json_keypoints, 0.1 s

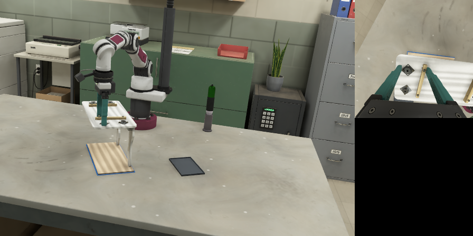R 541 6 204, 0 0 -100, -83 -55 0, 66. Camera 1778 473 669, -94 -15 -32, -19 98 9
{"arm": {"points": [541.2, 6.1, 324.3, 577.1, 29.3, 204.2, 505.1, -18.2, 204.4]}}

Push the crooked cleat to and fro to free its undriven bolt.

{"arm": {"points": [541.0, 5.8, 324.2, 574.8, 27.7, 203.9, 506.5, -18.0, 204.4]}}
